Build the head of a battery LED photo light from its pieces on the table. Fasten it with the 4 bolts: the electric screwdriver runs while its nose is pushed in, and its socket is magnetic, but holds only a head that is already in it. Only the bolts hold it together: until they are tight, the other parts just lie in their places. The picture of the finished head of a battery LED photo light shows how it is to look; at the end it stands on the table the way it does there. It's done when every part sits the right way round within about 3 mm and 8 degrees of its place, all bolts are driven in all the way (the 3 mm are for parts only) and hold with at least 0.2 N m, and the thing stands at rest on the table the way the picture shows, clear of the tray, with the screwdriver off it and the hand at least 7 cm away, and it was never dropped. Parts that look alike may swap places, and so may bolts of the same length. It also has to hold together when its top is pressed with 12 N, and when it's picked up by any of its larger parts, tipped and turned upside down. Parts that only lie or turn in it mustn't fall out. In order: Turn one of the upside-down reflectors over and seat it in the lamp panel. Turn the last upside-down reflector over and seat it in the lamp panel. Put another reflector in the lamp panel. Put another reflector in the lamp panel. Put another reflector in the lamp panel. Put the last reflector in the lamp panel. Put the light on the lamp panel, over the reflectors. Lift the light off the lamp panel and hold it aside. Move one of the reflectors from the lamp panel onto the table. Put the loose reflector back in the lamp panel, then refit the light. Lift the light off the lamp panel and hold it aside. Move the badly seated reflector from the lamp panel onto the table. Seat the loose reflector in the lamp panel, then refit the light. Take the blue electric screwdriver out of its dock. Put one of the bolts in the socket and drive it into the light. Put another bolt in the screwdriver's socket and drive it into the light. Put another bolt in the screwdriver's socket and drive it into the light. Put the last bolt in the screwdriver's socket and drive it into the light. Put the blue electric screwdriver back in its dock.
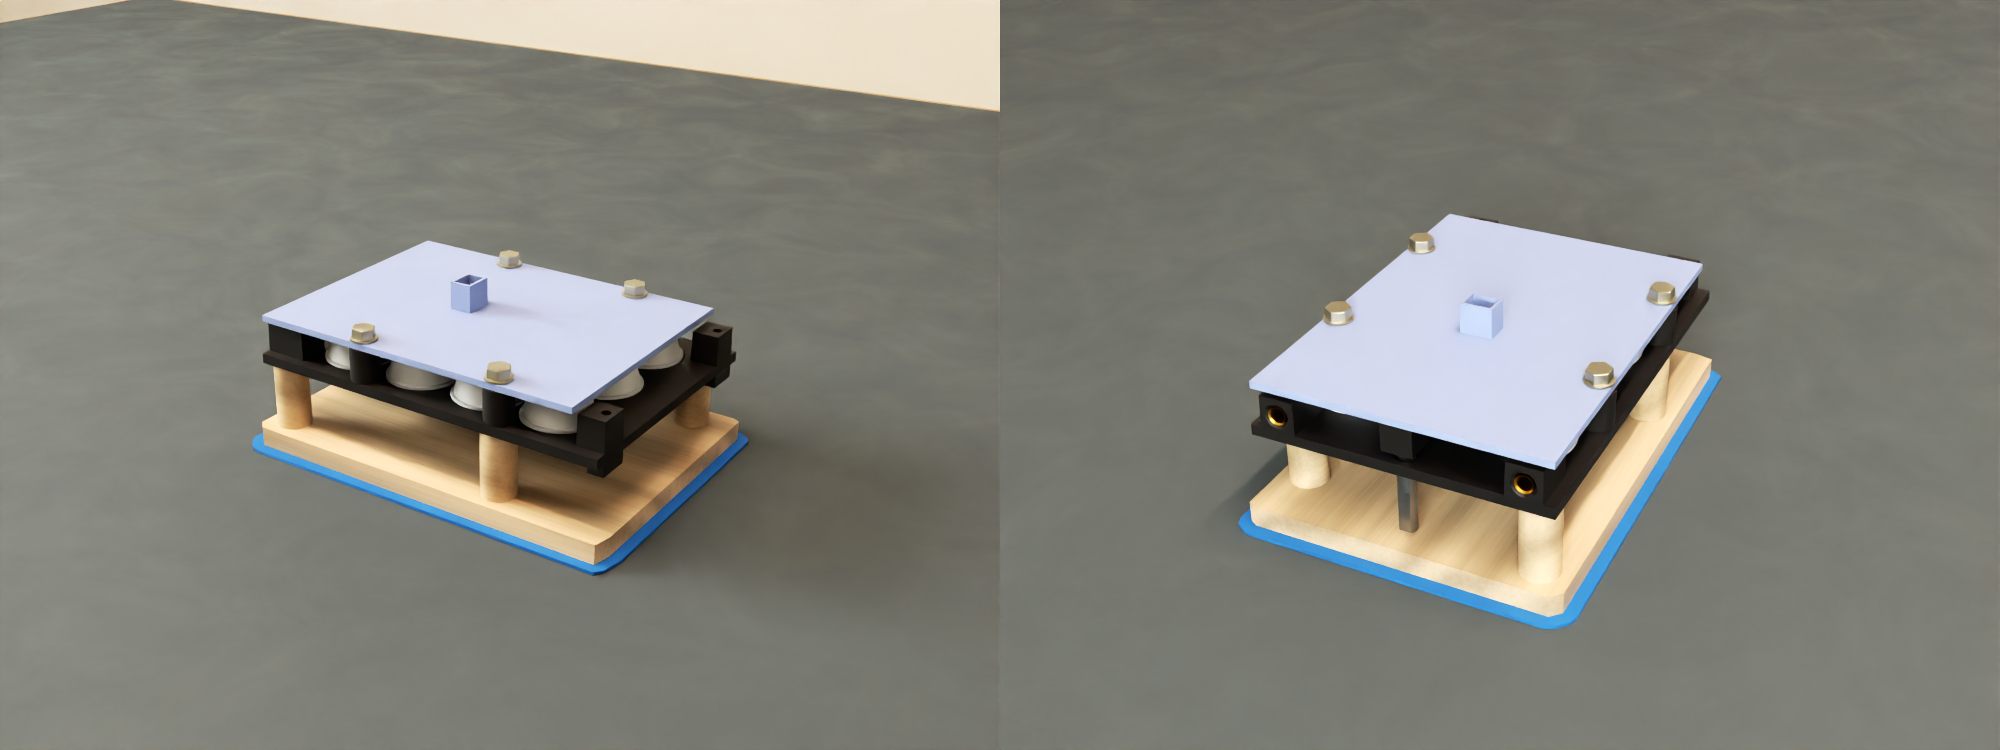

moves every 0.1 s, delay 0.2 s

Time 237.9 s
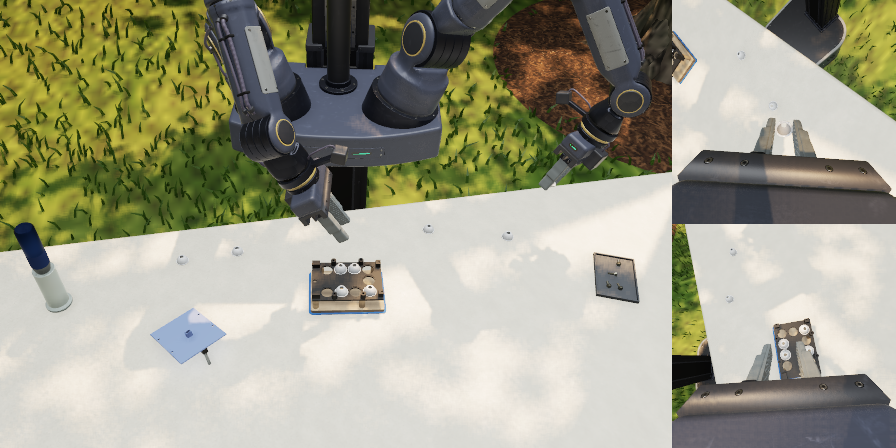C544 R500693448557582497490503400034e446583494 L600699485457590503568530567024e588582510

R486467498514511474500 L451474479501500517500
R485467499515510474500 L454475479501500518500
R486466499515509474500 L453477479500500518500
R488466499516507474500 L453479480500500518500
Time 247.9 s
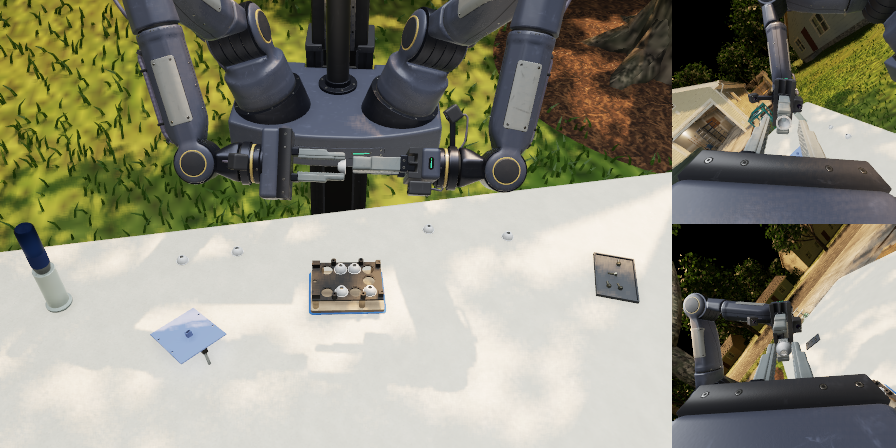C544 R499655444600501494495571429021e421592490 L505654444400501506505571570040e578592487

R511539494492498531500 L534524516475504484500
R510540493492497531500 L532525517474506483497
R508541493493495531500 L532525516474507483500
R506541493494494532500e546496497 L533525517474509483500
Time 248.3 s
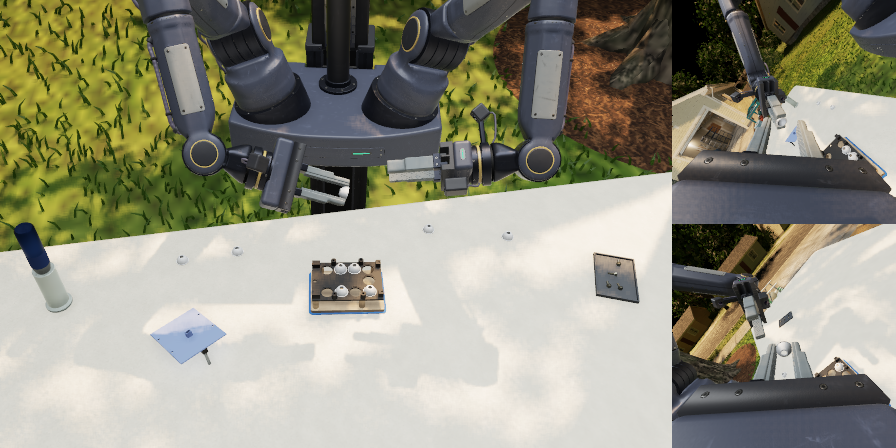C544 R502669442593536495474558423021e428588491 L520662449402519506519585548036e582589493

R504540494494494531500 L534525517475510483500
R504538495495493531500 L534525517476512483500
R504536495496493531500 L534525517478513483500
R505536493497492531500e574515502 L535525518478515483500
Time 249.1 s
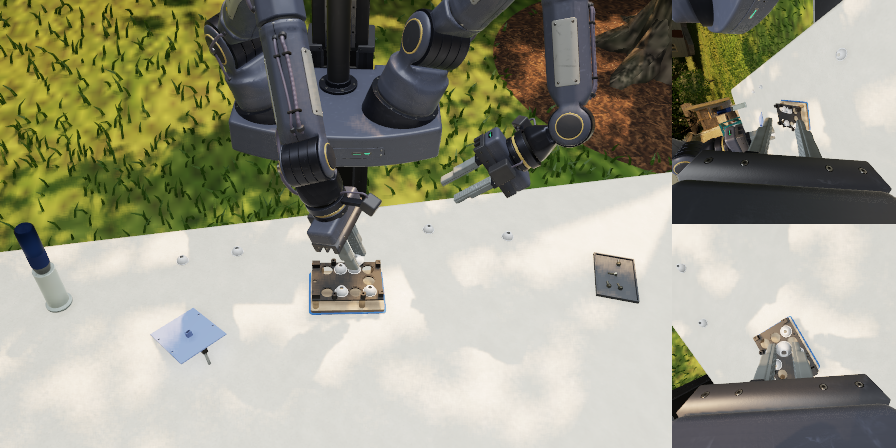C544 R507703435530595499460512409021e475593491 L550685463425566504563572471033e585582506

R497518502500497510500 L532523518484521482500
R498508502500499504500 L533523516485521482500
L535523516486522482500e498498502
R499499501500500500500 L533523516488523483500
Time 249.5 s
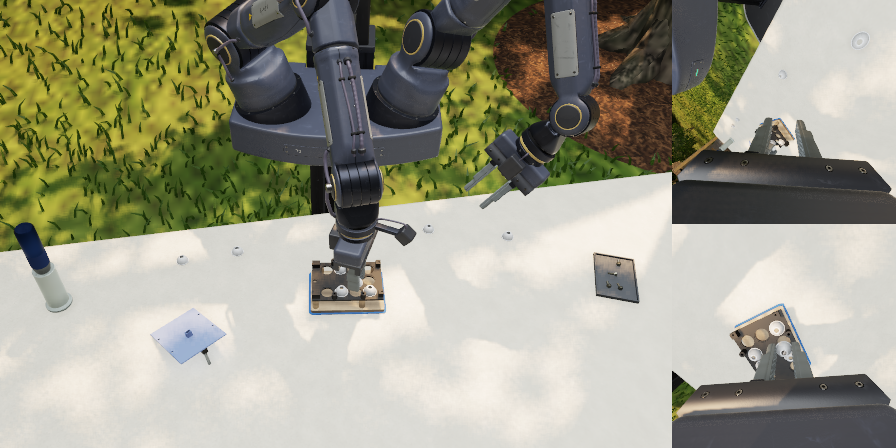C544 R506715435502600500467500405021e493604492 L564695470445584504563544436033e585581510

L530525515490524482500
L527528513492525482500
L523531510493525482500
L517533507495524482500
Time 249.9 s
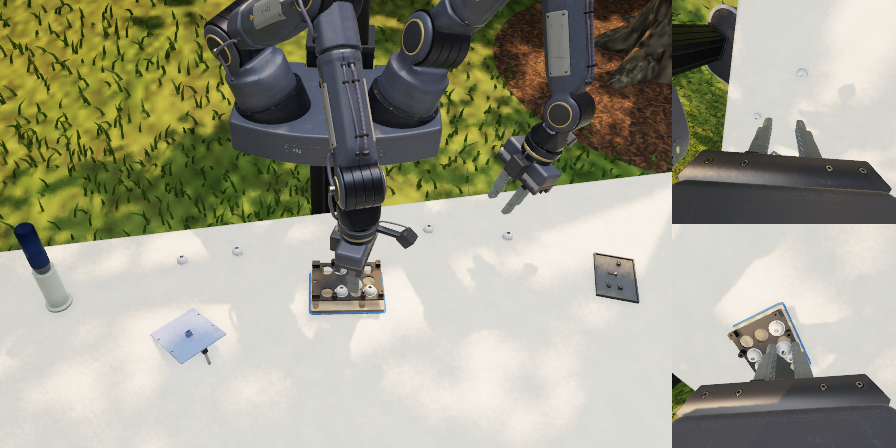C544 R506716435500600500468500405021e493605492 L579705477469595501545516412033e586580511

L512532504496522484500
L506526502498516489500
L503517501499509493500
L501508501
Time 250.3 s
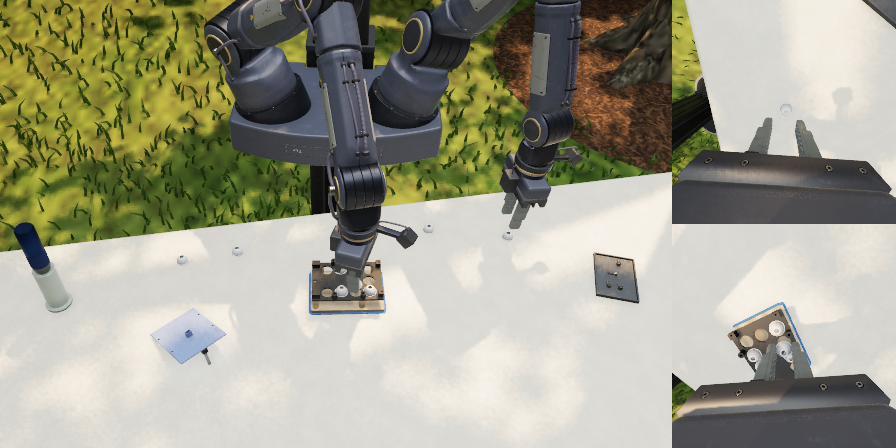C544 R506716435500600500468500405021e493605492 L587720479494600500512501401033e585586500

hold
hold
hold
hold
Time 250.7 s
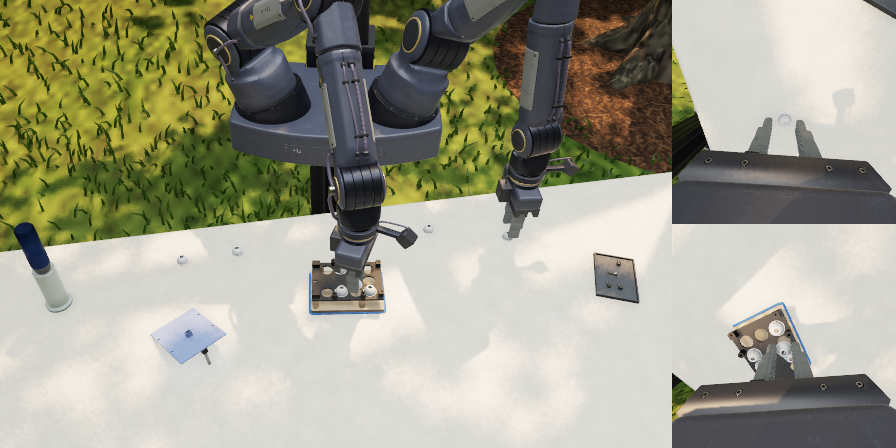C544 R506716435500600500468500405021e493605492 L588725479500600499504499400033e583589494

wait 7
R499501501
R499503501
R499505501
R500506500
R500507500
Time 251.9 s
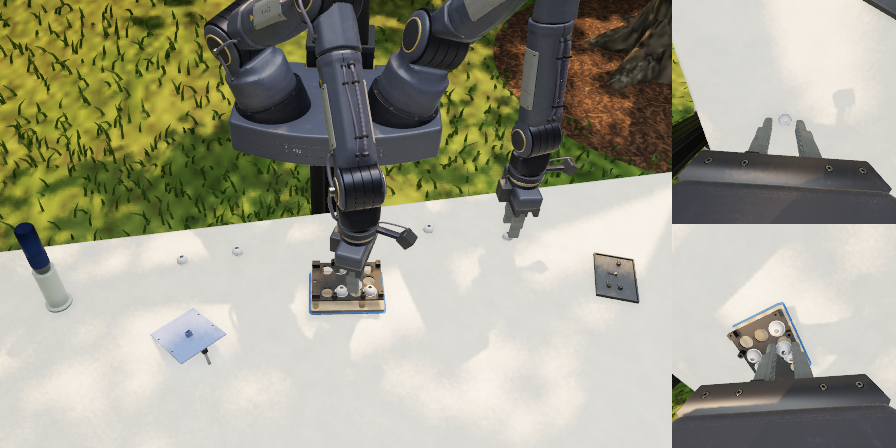C544 R506716435500600500468500405021e493605491 L588724479500600500504500400033e583589494

R499507500
R499505501
R500503501
hold
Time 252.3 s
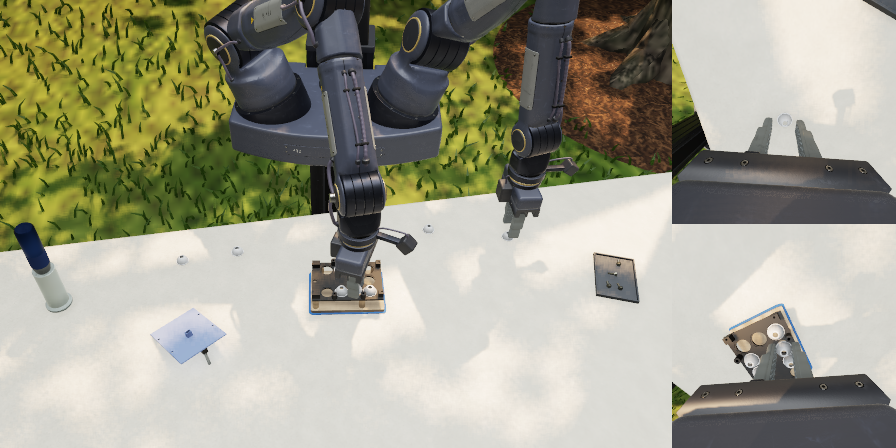C544 R506720434500600500468500405021e494607490 L588724479500600500504500400033e583589494

hold
R499499501
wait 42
R499499501500500500515
R499499501500500500504
hold
hold
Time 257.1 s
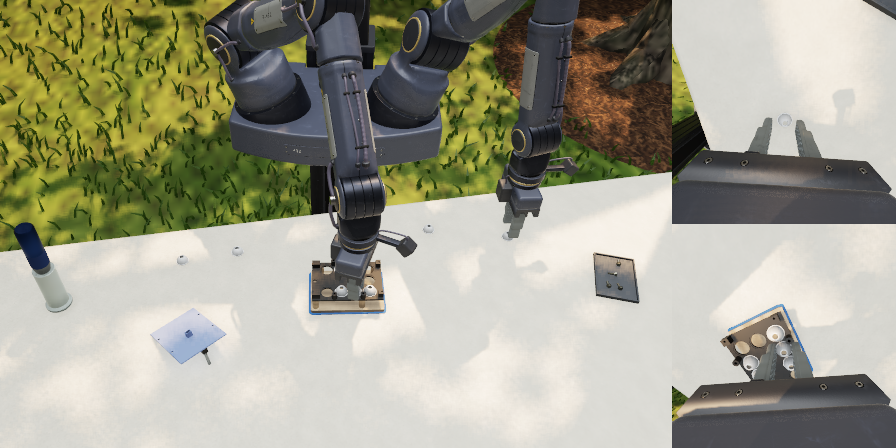C544 R506721434500600500468500405021e494608490 L588724479500600500504500400033e583589494

hold
hold
L498501500
L496505500
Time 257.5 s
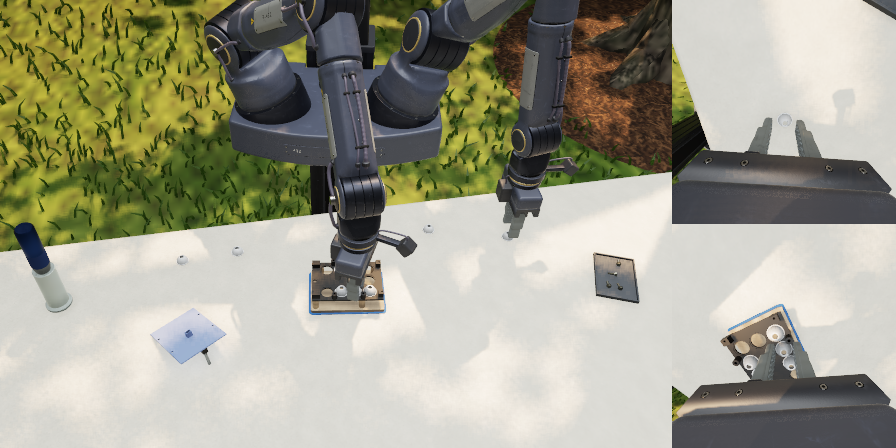C544 R506721434500600500468500405025e494608490 L588724479500600500504500400033e583589494

L495509499
L497510499
L499508500
hold
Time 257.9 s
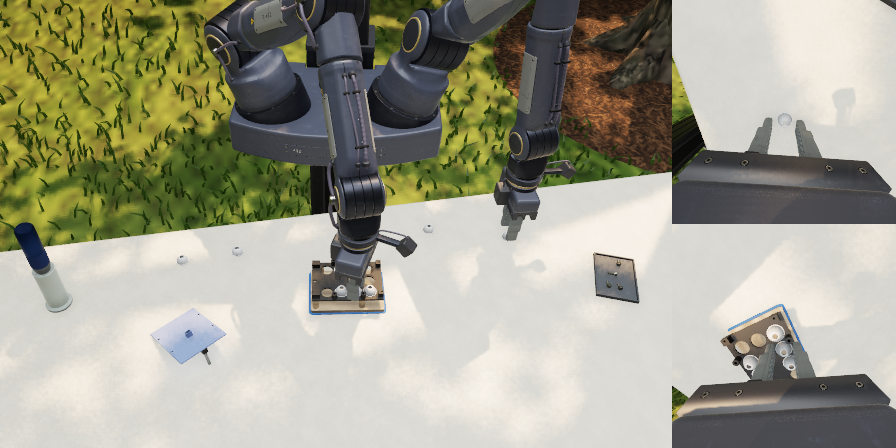C544 R506721434500600500468500405025e494608490 L587727479500600500504500400033e583591492

hold
L499499501500500500496
hold
hold
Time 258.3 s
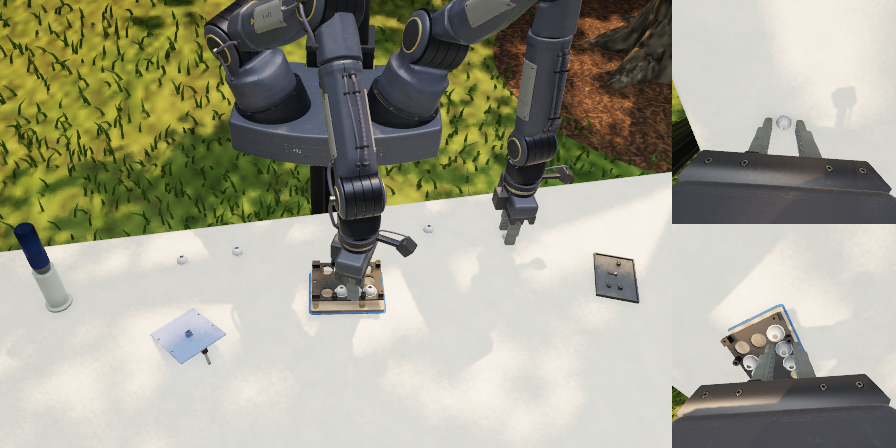C544 R506721434500600500468500405025e494608490 L587729479500600500504500400033e583593490

hold
hold
L499499501500500500496
hold
L500499500500500500496
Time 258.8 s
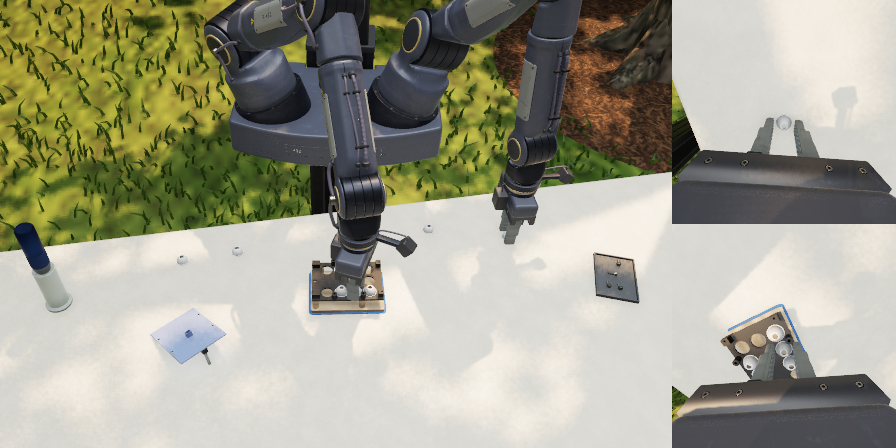C544 R506721434500600500468500405025e494608490 L587729479500600500504500400025e583593490

hold
L499499501500500499496
hold
L499499501500500500496
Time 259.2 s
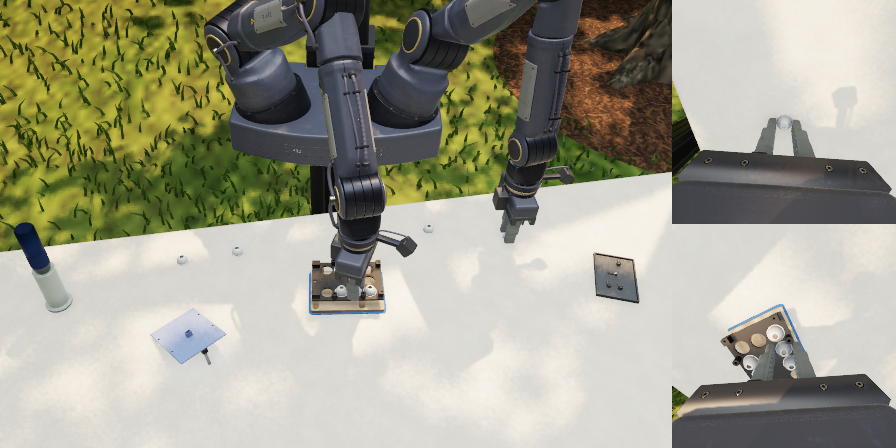C544 R506721434500600500468500405025e494608490 L587729479500600500505500400021e583593490

hold
hold
hold
hold
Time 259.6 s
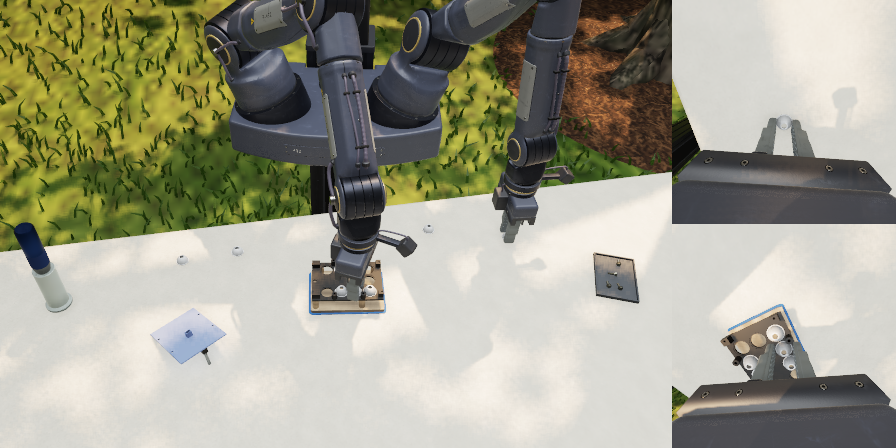C544 R506721434500600500468500405025e494608490 L587729479500600500505500400021e583593489

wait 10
R499492501e502498504 L499491501
R499482500 L498479501
R496474503500499500500 L495467500
R491471507500498500508 L490460497
R480478513500497500500 L479463493
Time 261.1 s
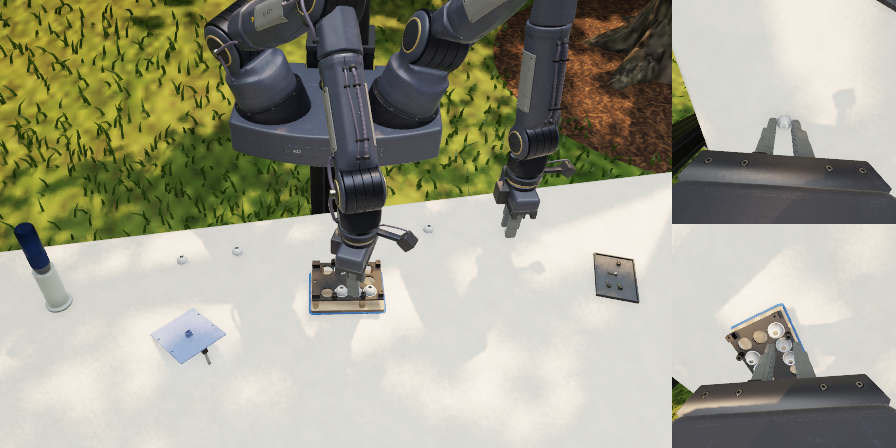C544 R506716434500600500468500405025e494606492 L586723479500600500505500400021e582589493

R468489519500496500500 L466472489
R459496523500496500500 L457483485
R456498524500496500500e478480506 L454494483e469497488
R455499527500496500500 L450498482
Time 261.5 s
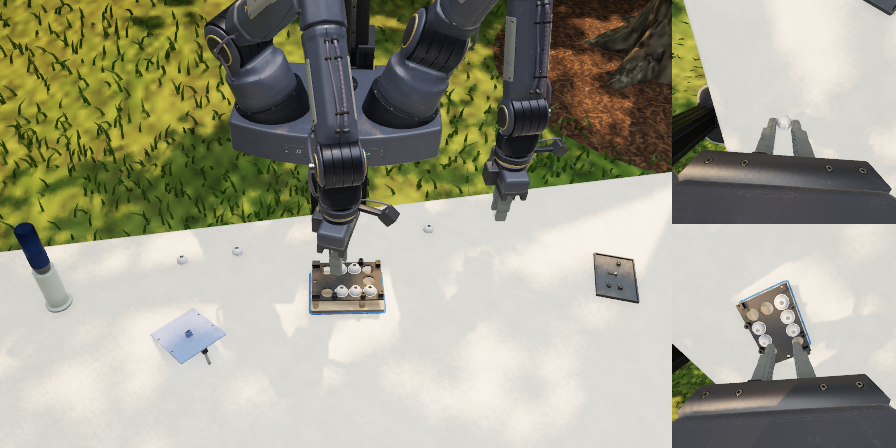C544 R496708440500600500473500404029e488596496 L576710475500600500505500400021e573579503

R454500529500496500500 L448498481
R453499529500496500500 L446497481
R453499526500496500500 L447497484
R453500526500496501500e472488503 L447497484
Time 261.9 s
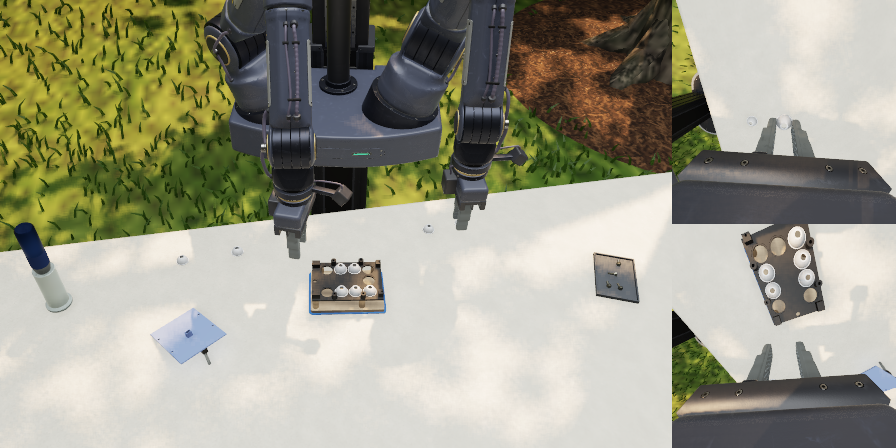C544 R477708452501600500479500402033e477588498 L555709466500600500505500400021e559578498

R453500527500496501500 L446499484
R458505526500496500500 L448500483
R464514523501496500500 L450500483
R474524516501496501500 L449500482
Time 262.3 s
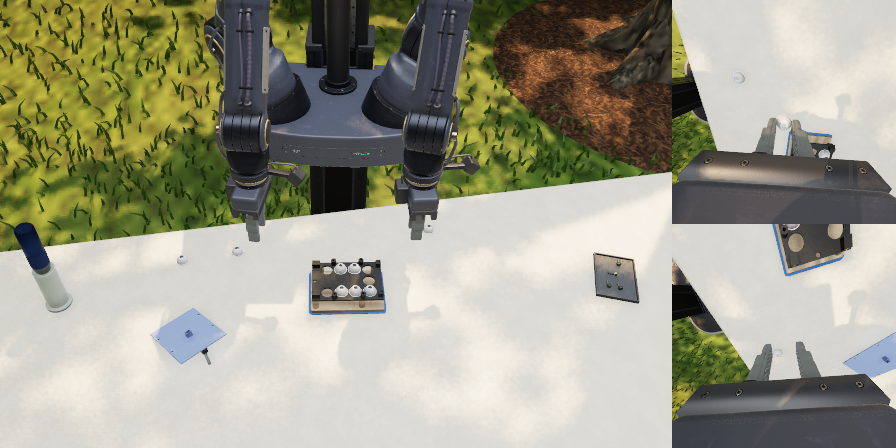C544 R457709462500600500484500401033e463581500 L532708459500600500505500400021e544579494

R485532509500496501500 L449500481e466512493
R493530504500497500500 L448500481
R497522502 L449501482
R500511501 L456505486
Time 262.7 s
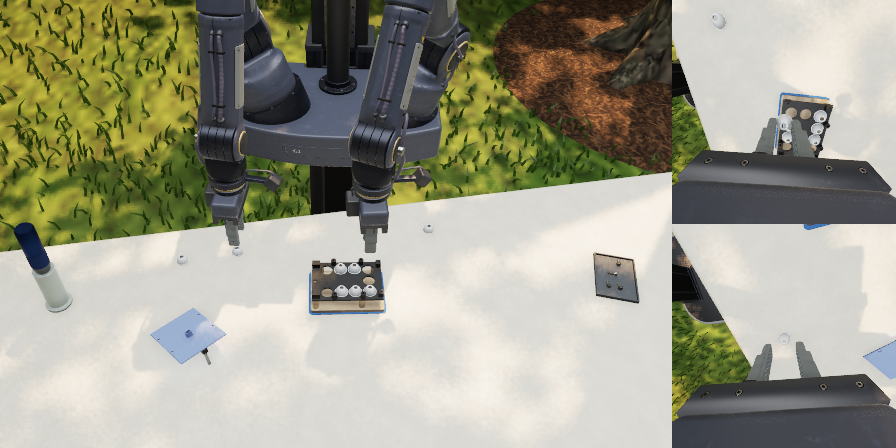C544 R447720468500600500490500400033e453585492 L510708451500600500505500400021e530584491

R501504501 L466511491
L479516495
L492517498
L500512499
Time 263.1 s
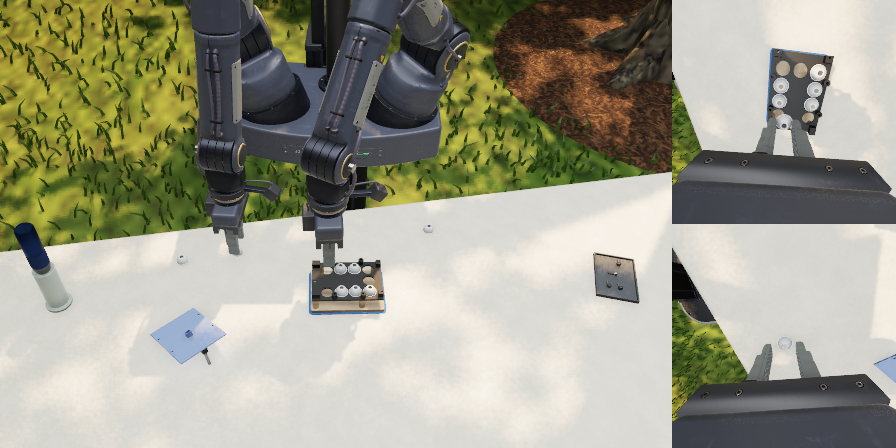C544 R447725468500600501491501400033e451590487 L492712445500600500505500400021e518591488

hold
hold
hold
hold
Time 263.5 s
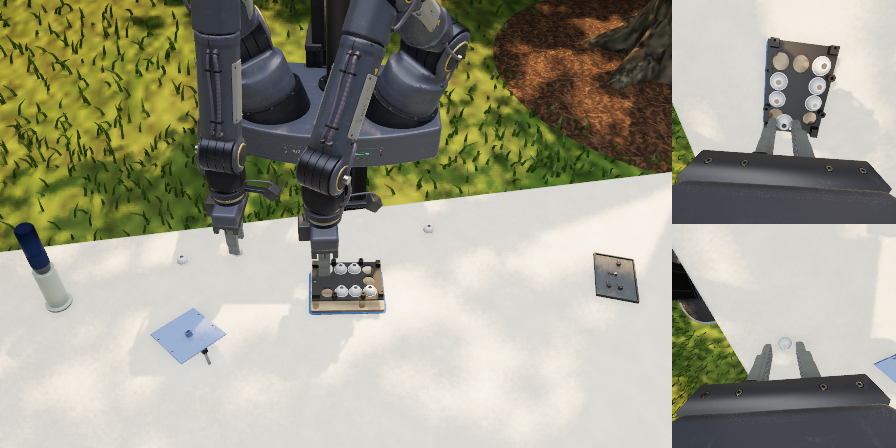C544 R447725468500600501491501400033e451590487 L492716445500600500505500400021e516595485

hold
hold
hold
L500500501
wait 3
L501499501500501500500
L502501501500503500500
L502503502500505500500
L502505503499505500500
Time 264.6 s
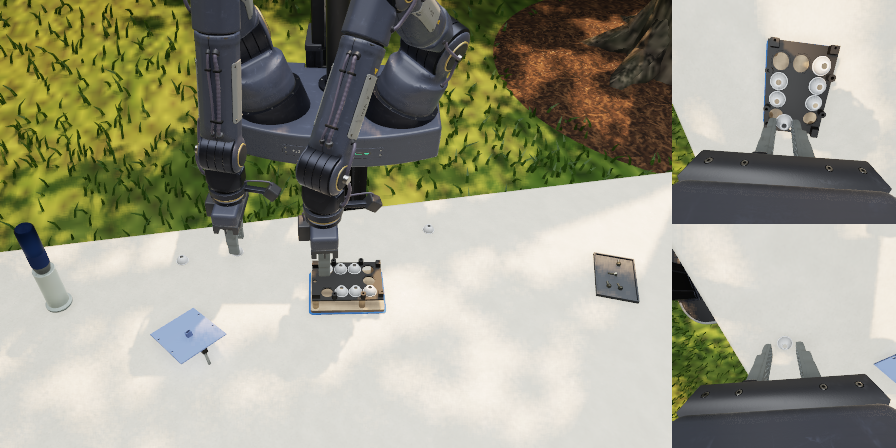C544 R447724468500600501491501400033e451590487 L492716445500600500504500400021e516595485

L501505502
L501505502500501500500
L500504502
L500503503
